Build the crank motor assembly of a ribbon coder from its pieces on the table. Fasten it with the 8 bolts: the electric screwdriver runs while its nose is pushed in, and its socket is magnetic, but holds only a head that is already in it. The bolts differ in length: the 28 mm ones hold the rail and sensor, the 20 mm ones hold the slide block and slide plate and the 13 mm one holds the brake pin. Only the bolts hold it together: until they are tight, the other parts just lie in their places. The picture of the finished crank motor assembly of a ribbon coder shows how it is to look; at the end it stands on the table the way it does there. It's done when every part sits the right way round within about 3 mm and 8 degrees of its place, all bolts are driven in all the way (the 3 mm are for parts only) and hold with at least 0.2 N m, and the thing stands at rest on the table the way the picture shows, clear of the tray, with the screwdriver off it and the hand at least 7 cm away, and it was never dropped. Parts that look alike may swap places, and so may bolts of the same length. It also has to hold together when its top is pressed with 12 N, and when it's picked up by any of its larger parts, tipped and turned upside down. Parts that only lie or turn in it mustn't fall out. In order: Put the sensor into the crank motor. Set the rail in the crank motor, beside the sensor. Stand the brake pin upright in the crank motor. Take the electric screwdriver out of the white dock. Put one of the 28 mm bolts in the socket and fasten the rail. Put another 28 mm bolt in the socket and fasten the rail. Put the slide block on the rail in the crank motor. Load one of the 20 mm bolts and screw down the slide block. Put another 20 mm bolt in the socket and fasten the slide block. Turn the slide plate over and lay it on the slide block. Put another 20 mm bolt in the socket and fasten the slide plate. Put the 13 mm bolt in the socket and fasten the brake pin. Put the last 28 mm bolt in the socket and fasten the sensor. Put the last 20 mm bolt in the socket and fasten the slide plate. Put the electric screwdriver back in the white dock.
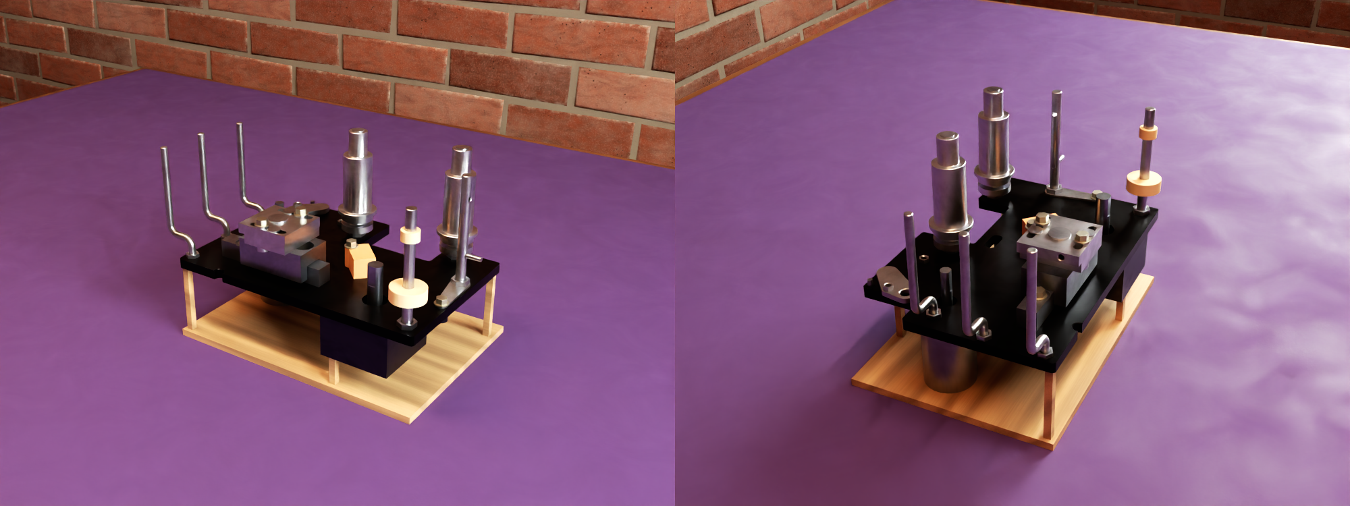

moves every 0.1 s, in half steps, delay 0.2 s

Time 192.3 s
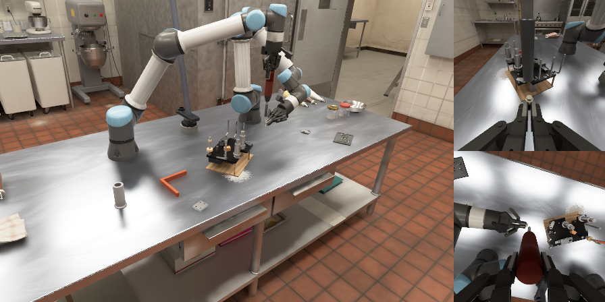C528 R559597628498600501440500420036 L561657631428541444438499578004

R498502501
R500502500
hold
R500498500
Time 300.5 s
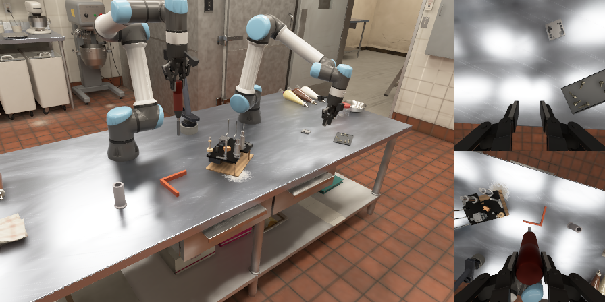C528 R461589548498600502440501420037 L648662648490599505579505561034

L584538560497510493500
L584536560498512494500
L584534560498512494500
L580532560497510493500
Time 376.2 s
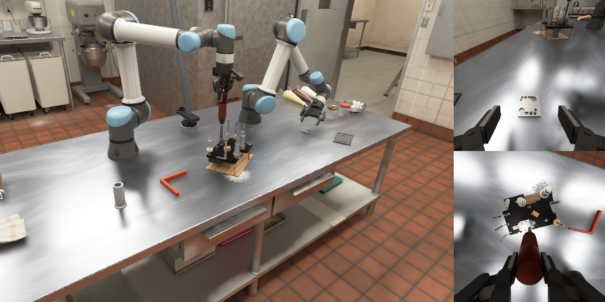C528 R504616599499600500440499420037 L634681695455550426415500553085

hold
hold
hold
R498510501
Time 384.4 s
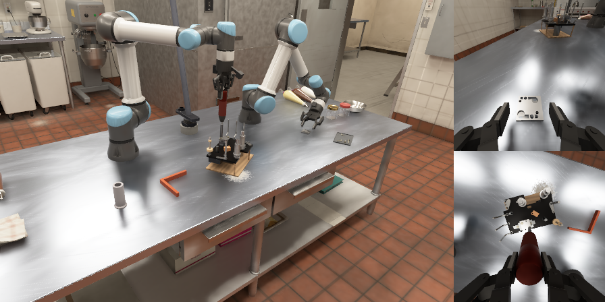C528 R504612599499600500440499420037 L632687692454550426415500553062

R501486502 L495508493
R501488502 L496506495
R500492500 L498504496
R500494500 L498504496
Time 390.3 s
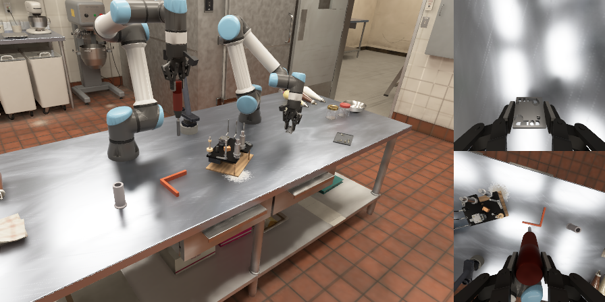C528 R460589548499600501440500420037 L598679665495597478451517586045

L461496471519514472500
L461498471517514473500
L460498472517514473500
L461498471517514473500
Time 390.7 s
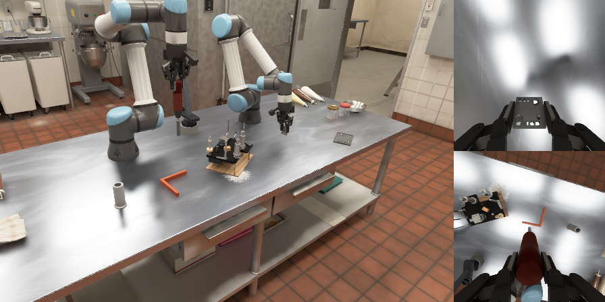C528 R460589548499600501440500420037 L590679659512599490462514592045

R500498500 L464498472517514473500
L465498474517514473500
L466498475517514473500
L468502475516512476500
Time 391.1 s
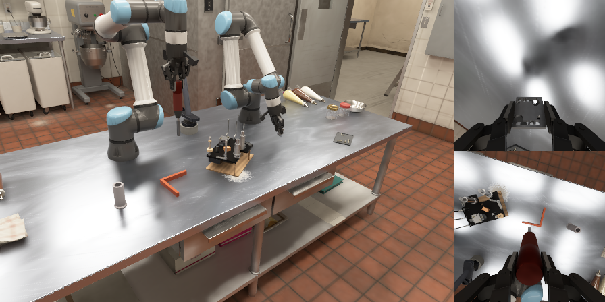C528 R460590548499600501440500420037 L581678652534594501476507597045

L471508478514510481500
L478512483509508485500
L482522488
L487532490501502497500
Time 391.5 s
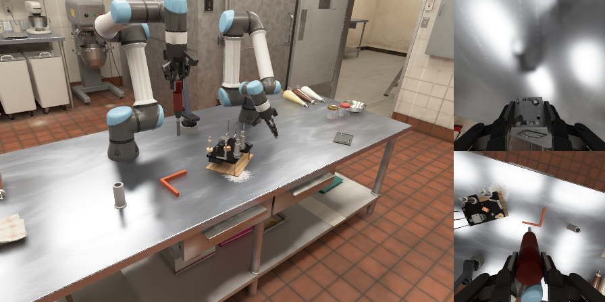C528 R461590548499600501440500420037 L576679648548588507484500599045

L493532494
L497524497
L500512500
hold
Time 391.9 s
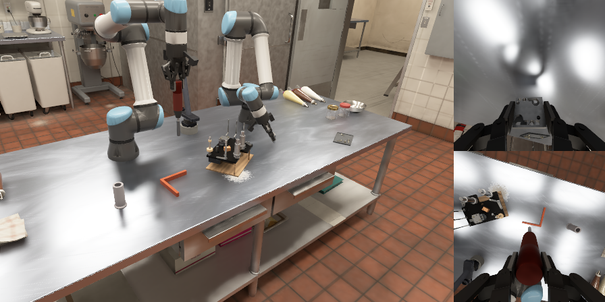C528 R460590548499600501440500420037 L573685646550586508485500599045

L500500500
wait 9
L500504500501498502500
L500506500503496501500
L500506500
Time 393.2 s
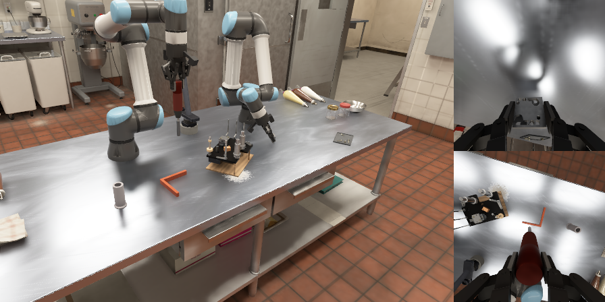C528 R460590548499600501440500420037 L573686646550587508485500599045

L500504500
L502506499
L502506499
L500504500
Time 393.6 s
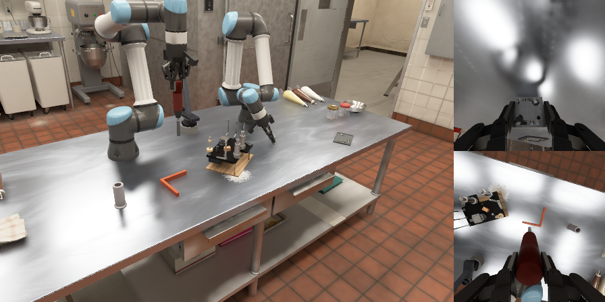C528 R460590548499600501440500420037 L573687646549587509484499599045

L500500500
hold
hold
hold
hold
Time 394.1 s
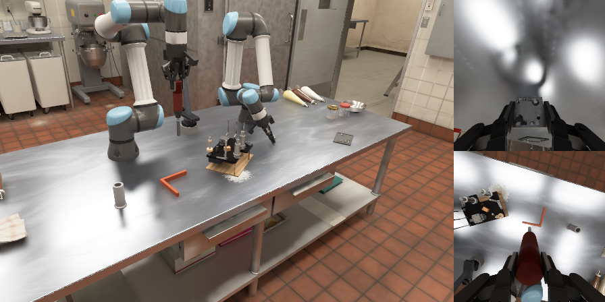C528 R460590548499600501440500420037 L573688646549587509484499599045

hold
hold
L500500500500500500515
hold
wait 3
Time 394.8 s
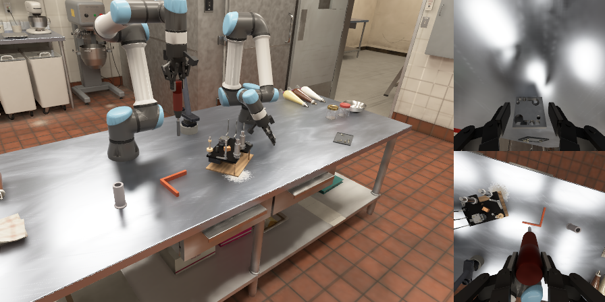C528 R460590548499600501440500420037 L573688646549587509484499599061

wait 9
L497486499
L493466499500498500525
L496458500499500507500
L504466500498500516500
L510480502498500525500
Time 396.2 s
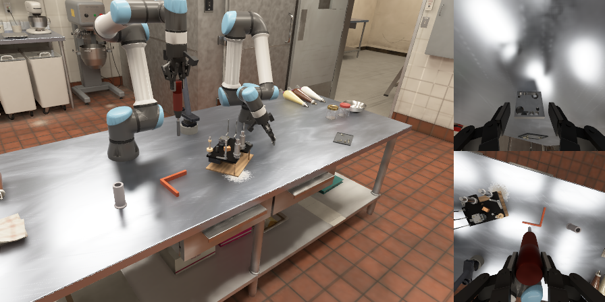C528 R460590548499600501440500420037 L573682646548588509484499599082

L512490502496500532500
L511496500495500535500
L509498501493500535500
L510498502494500537500
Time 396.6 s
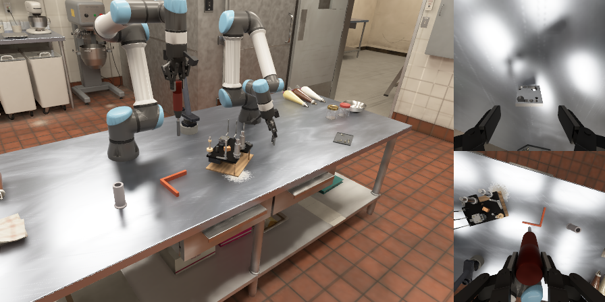C528 R460590548499600501440500420037 L575679646527596506484498599085

L510498502496500536500
L510500502495498535500
L511502500493498535500
L509502501494500537500
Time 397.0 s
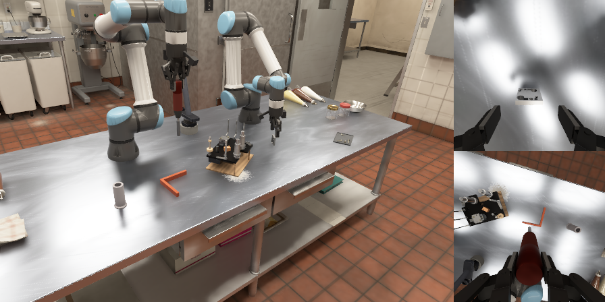C528 R460590548499600501440500420037 L577679647501600502484498599085

L510502502496500536500
L510502502495500535500
L510502502493500535500
L511502500493500535500
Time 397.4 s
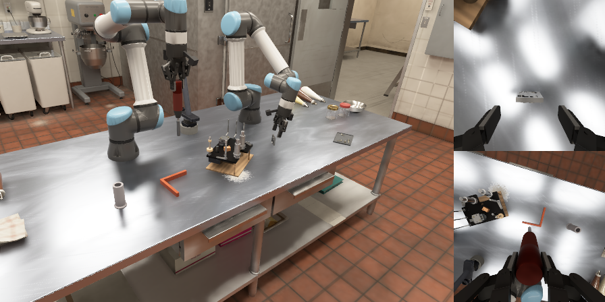C528 R460590548499600501440500420037 L578679647477597498484498599085

L512502502496500536500
L510502502496500536500
L509500501493500535500
L511500500494500537500
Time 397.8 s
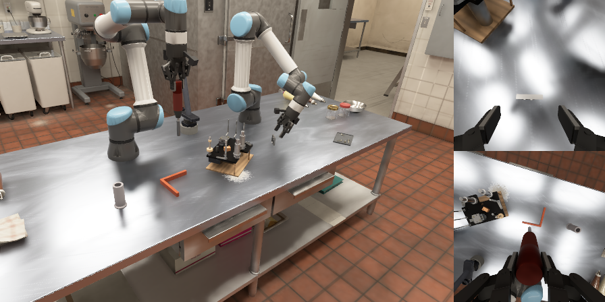C528 R460590548499600501440500420037 L581680647449586493485499599085

L512500502494500537500
L512502502495502535500
L512502502495502535500
L510500502496500532500
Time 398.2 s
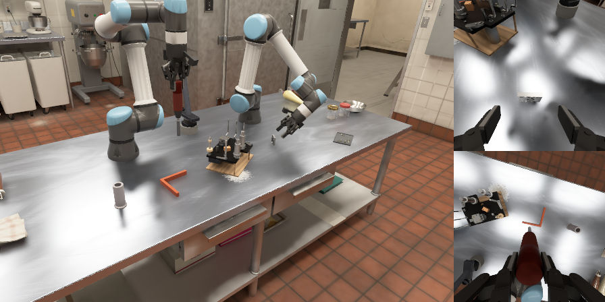C528 R460590548499600501440500420037 L583679647428569490485499599085

L507500501496500526500
L504500500498500520500
L503500501499500513500
L500500500499500507500
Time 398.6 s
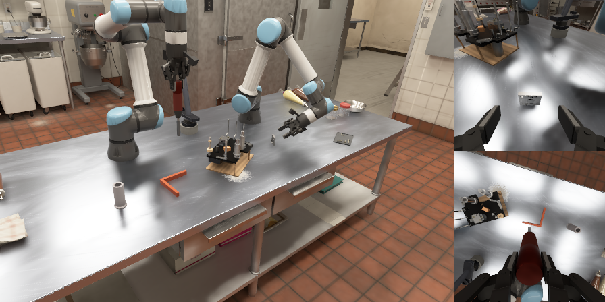C528 R460590548499600501440500420037 L585679648416553488485499599085

L500500500
L500500500501500502500
hold
hold
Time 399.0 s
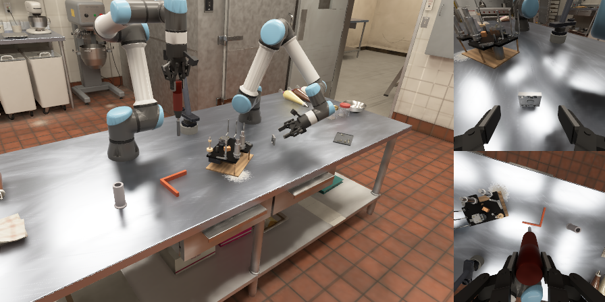C528 R460590548499600501440500420037 L585679648414550488485499599085

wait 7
L494508501500502500477
L484524498
L477534497
L475534498497500499500
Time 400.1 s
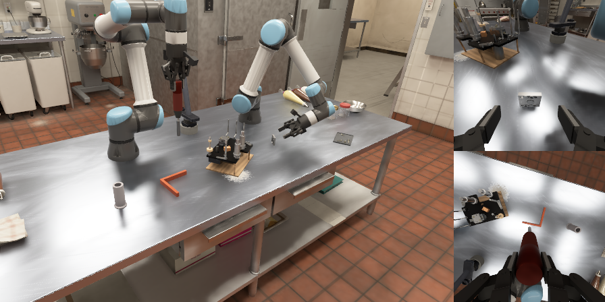C528 R460590548499600501440500420037 L585680648414550488486499599076

L480528500
L488518498
L493508499
L496506500
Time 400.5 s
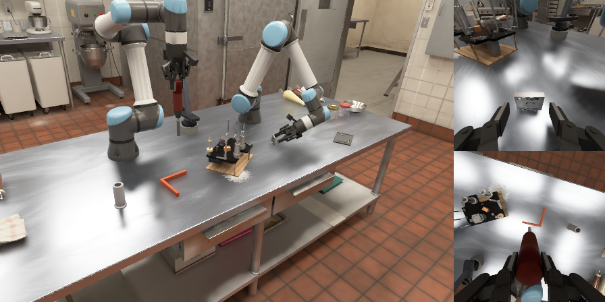C528 R460590548499600501440500420037 L579688647414549488487500599062

L497506499
hold
L498500501
L498500501
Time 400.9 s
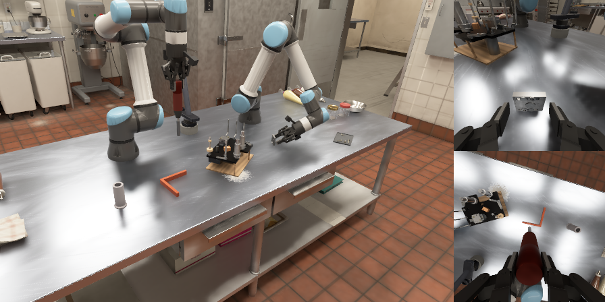C528 R460590548499600501440500420037 L579689647414550488486500599062

hold
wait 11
L500500500500502500460
L500500500500502500460
L500500500500500500460
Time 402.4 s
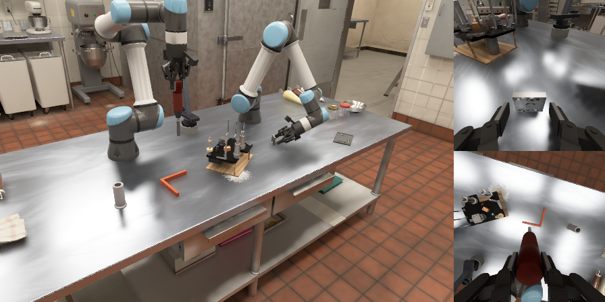C528 R460590548499600501440500420037 L578689647414550488487500599062

L500500500500500500490
L500500500500500500490
L500500500500500500490
hold
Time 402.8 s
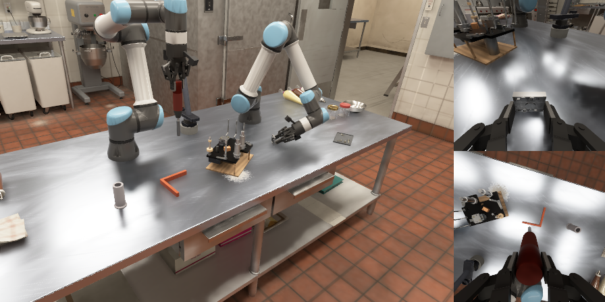C528 R460590548499600501440500420037 L578689647414550489487500599045

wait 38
L500498500
L497480499
L495460498
L491444493500500496500
L483436490501502491500
L473434483498506479500
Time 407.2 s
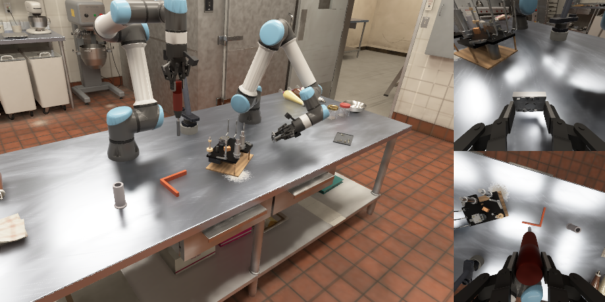C528 R461590548499600501440500420037 L577683647414551489487500599045

L466436475495508472500
L460442472495508467500
L455444471494508466500
L453444472496510465500
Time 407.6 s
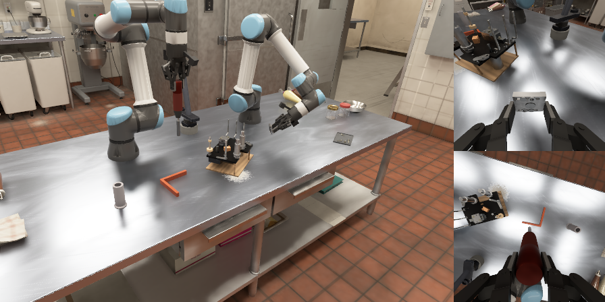C528 R461590548499600501440500420037 L570668642426567492493504600045

L456444473496508465500
L456442473494508466500
L458444472494508466500
L455448471494508466500
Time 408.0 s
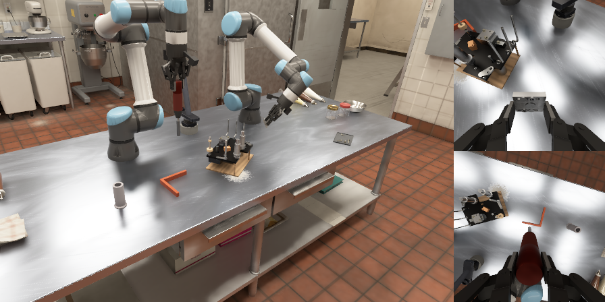C528 R460590548499600501440500420037 L560655635447584494502509600045

L450450469494510466500
L447454466494510466500
L446462464496508465500
L442472462496508465500
